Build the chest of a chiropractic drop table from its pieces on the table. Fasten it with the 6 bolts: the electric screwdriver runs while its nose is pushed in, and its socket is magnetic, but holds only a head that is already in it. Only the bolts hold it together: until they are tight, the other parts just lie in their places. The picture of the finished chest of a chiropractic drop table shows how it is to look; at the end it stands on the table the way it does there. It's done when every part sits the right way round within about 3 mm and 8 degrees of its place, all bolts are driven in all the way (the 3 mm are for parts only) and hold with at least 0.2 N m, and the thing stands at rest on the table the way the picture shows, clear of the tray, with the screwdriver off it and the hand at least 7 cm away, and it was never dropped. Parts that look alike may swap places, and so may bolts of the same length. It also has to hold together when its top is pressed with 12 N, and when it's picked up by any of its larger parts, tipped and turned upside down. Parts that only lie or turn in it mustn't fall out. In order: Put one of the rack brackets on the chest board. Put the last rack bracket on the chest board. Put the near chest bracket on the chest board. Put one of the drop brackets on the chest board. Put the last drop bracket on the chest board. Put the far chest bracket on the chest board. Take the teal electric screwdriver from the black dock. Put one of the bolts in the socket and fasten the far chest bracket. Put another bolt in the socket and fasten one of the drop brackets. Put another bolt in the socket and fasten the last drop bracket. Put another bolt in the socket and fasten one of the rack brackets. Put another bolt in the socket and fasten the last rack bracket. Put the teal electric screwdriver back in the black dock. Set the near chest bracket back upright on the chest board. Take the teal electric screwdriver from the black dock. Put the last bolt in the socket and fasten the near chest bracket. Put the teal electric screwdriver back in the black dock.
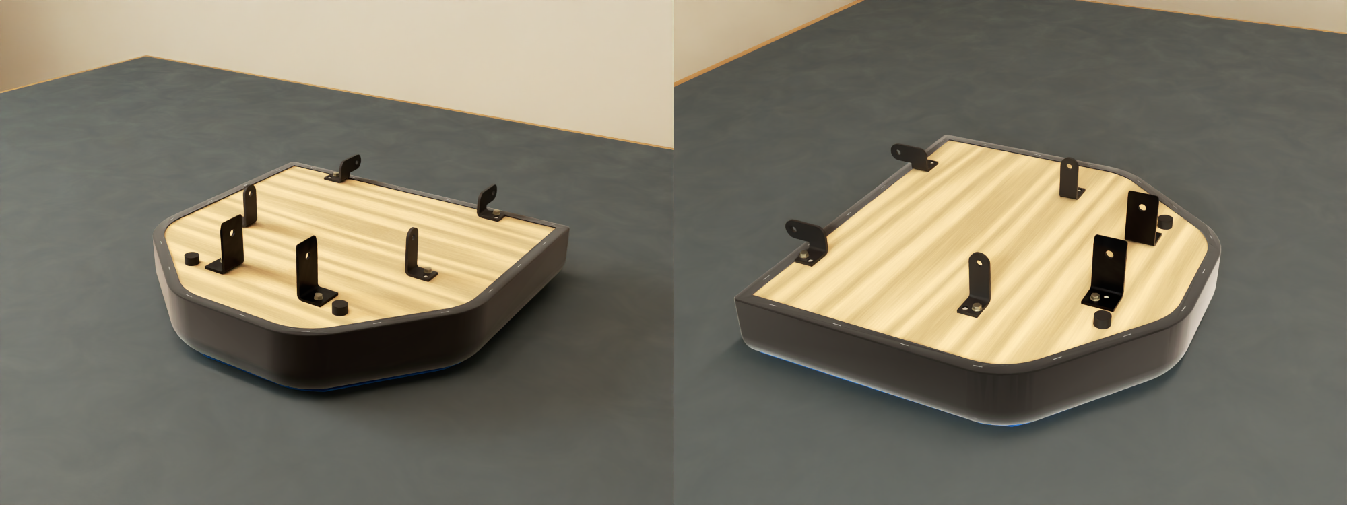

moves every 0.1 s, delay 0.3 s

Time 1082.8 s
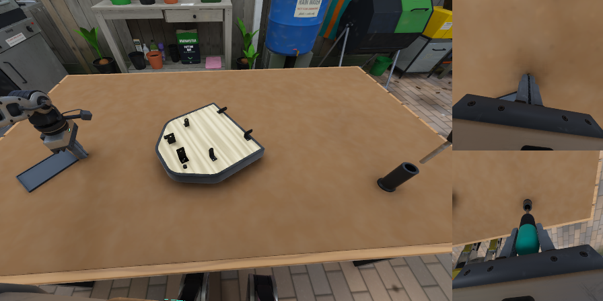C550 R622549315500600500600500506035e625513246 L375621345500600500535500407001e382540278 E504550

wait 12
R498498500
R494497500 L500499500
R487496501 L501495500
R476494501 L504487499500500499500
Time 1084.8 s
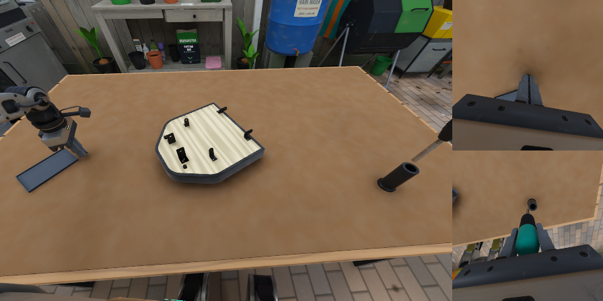C550 R612547316500600500600500506035e624512248 L377616344501600500536499407002e380538276 E504550

R450495500 L546488487501502490500
R451495498e490486514 L549489486501502489500
R451495497 L549490485501502488500
R450495496 L549490485501502487500
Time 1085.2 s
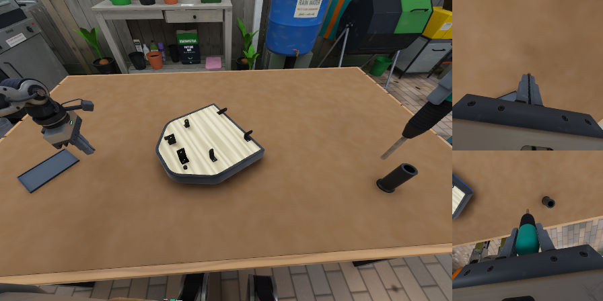C550 R591546317500600499600500506035e621508254 L394610340513599502533498406002e377535270 E504550

R449497496 L549490483502503486500
R449498495e482484519 L549490482502503485500
R449499495 L549489482502503484500
R450499495 L550489481503503483500
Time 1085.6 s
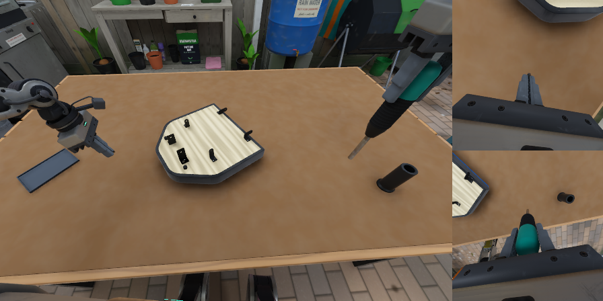C550 R572544315500600499600500506035e617503259 L412606334528596503530494405002e375535267 E504550

R451499494e475484520 L550490479504503483500
R450499494 L550492478504503482500
R449499494 L549493477504503480500
R448500494 L548493477505503479500
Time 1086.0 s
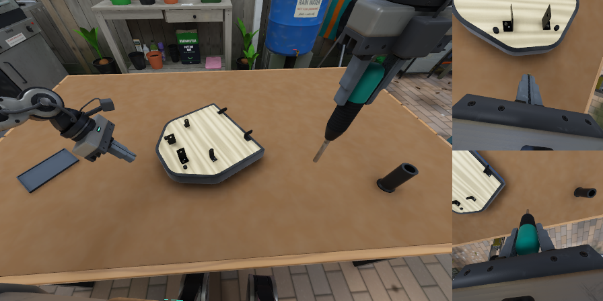C550 R547544313500600499600500506035e605494271 L437600324553585506523492403002e373535261 E504550

R448501493e463486518 L547492475506503478500
R449502492 L542493473506503475500
R450502492 L536496473507503474500
R450502491 L529499476507502476500e501512498
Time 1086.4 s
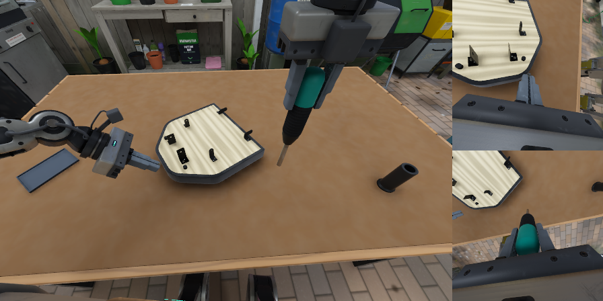C550 R524545310500600499600500506035e590488280 L458597314576564508516493401002e372537258 E504550

R451502490 L523500480506501479500
R451504489 L520501486505501484500
R452506488 L517502492504500490500
R457506489 L514501497
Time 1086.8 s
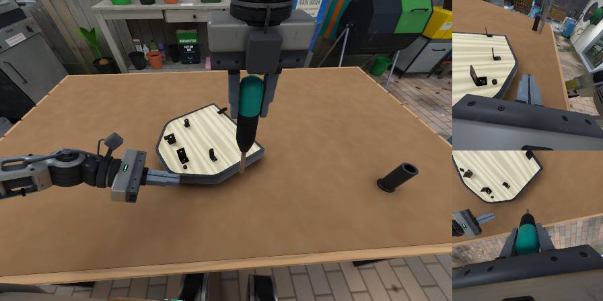C550 R502546306500600499600500506035e571485286 L472596303594533509511498401002e373542257 E504550

R463505490 L511500500
R473503493 L507500500500501500500
R483501495 L503500500
R492499497
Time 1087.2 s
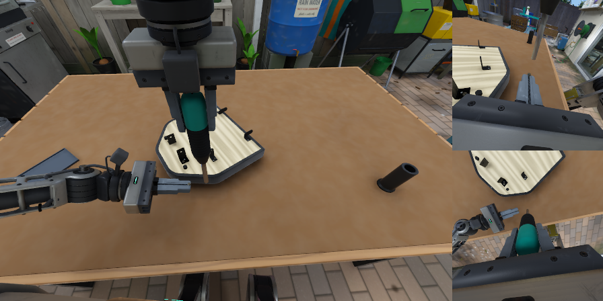C550 R483549301500600499600500506035e554485289 L478596301597524510511500401002e374547259 E504550

L501500500
hold
hold
hold
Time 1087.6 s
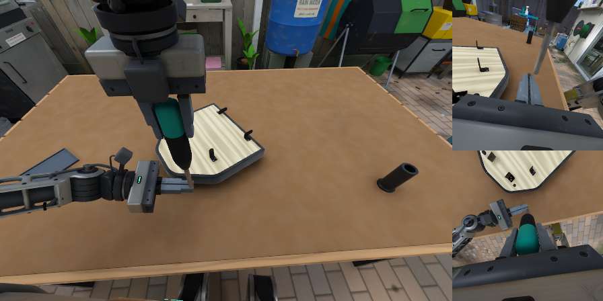C550 R479550300500600499600500506035e549485289 L479596301597524510510500400002e375548259 E504550

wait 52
L500499497500500499500
L500498495499500498500
L500497494499500497500
L500496495
L500493497500500499500
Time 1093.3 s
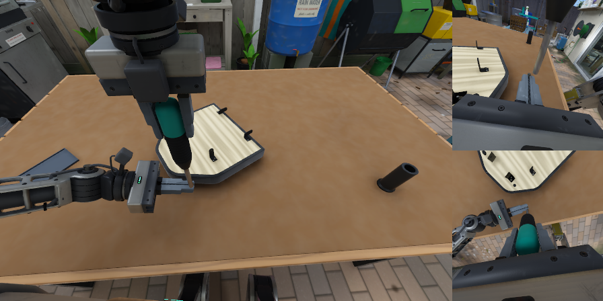C550 R479550300500600499600500506035e549485289 L479596301597523510510500400002e375548259 E504550

L500492498
L501492499
R501501500501500500500 L501494500
L501496500501500497500
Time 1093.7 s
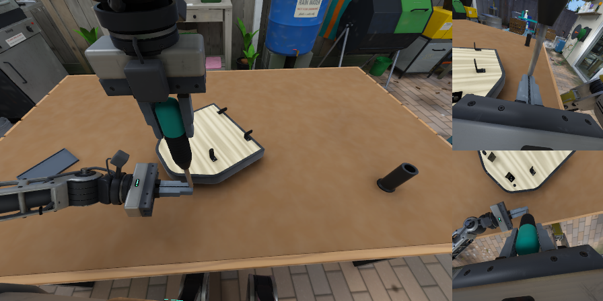C550 R479550300500600499600500506035e549485289 L479595299597521510510499401002e374547258 E504550

L501496500501500494500
R500502500 L501497500501500491500
L501497500501500490500
L502497500501500489500
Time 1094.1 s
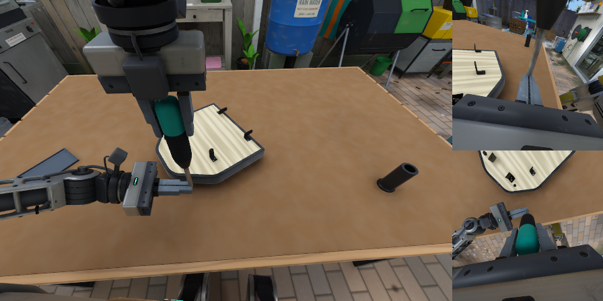C550 R479549300500600500600501506035e550485289 L479593299598519510510499401001e374547257 E504550

L502497500501500490500
L501498499501500493500
L500498499501500496500
L500499500500500498500
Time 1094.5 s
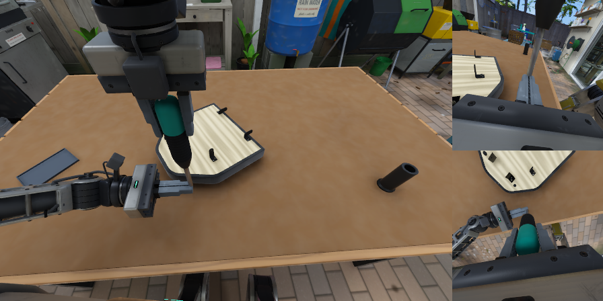C550 R479549300500600500600500506035e550485289 L480593299599505510510498401002e375552257 E504550

L500501500
L500502500
L500502500
L500502500
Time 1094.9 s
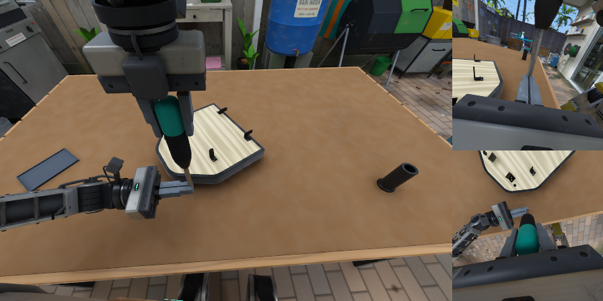C550 R479549300500600500600501506035e550485289 L480593299599501510510498401002e376554257 E504550

hold
hold
hold
hold
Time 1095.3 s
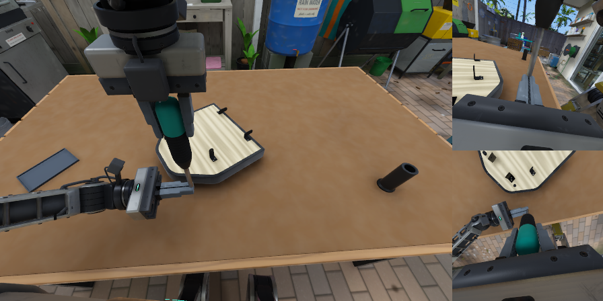C550 R479550300500600500600500506035e550485289 L480593299599500510510498401002e376554257 E504550

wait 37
L500500500500500500514
L500500500500500500508
hold
hold
hold
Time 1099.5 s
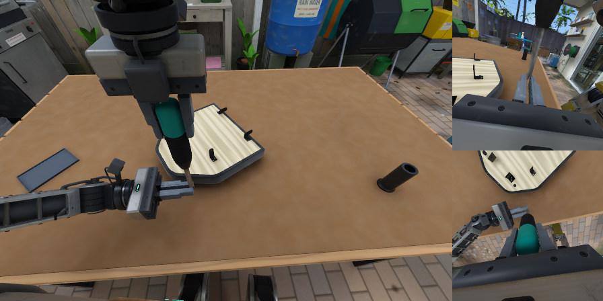C550 R479550300500600500600501506035e550485289 L480594299599500510510498401014e376554257 E504550

L499500499
L497501499
R500498501 L491501499
R501497503500501500500 L485502499500500500503
R506497508500505500500 L478502499
R512496515500509500500 L472500498500500500506
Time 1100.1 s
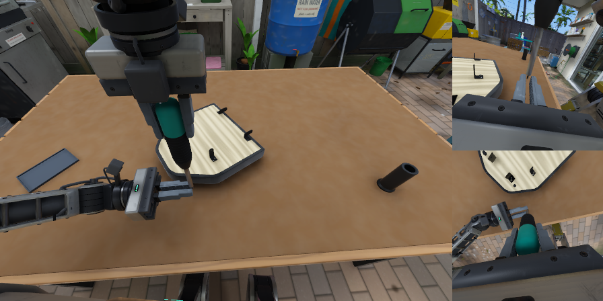C550 R479550300500600500600500506035e550485289 L478594299599500510510498401010e376553256 E504550

R519494524500514500500 L465499499
R524494530500518500500 L461498500500500500506
R528496534500521500500 L459497501
R529498537500522500500 L460496502500500499506
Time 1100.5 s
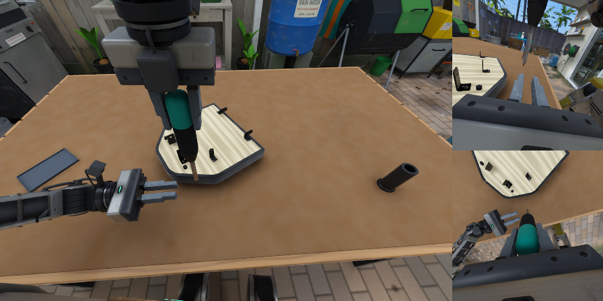C550 R484548306500600500600500493035e553485289 L466594298599500510510498401017e373547252 E504550

R529500538500522499500e511502501 L459496501
R529502539500522499500 L458496500500500500506
R529502539501521500500 L458495500
R528504538501521500500 L459495500500500500506
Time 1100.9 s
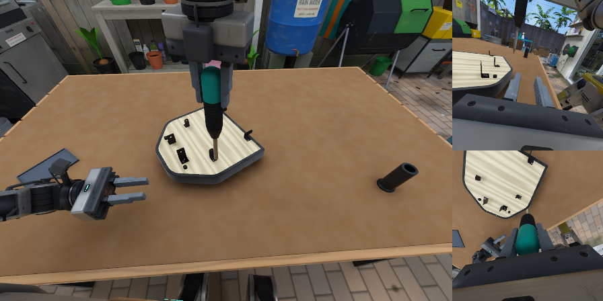C550 R496548322500600499592500461035e560487290 L447593299599500510510498401029e370540249 E504550

R528507538501522500500 L459495500
R529510537500522500500 L458495501500500500506
R526512533500519499500 L459494501
R521514527501515499500 L459495500500500499506
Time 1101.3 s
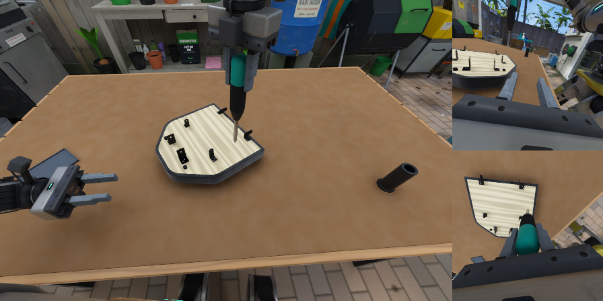C550 R509551339500600500575500433035e563490292 L429591299599501511511498401041e370535246 E504550

R512515517501510500500 L458496499
R506514510500506500500 L459496499500500500504
R503510504 L465497500
R501507501 L473498501
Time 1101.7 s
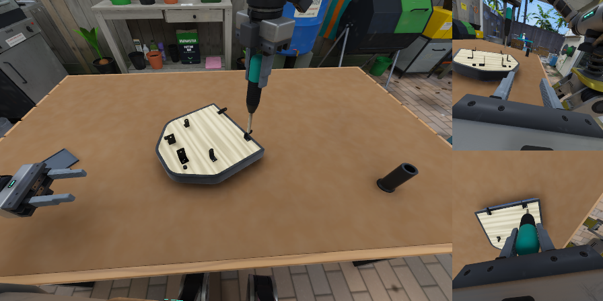C550 R518556350500600500558500418035e563495295 L413589299599500511511498401053e370534246 E504550

R500504500 L482499500
R500502500 L489499500
R499500500 L494500500
L498500500500501500504
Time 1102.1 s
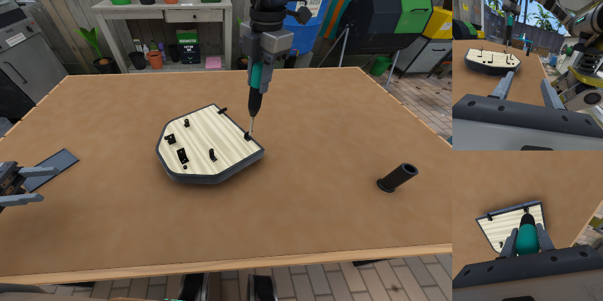C550 R519561352501600500555500417035e563498296 L398587299599500511511498401057e370538247 E504550

hold
L500500500501500500497
hold
L500500500
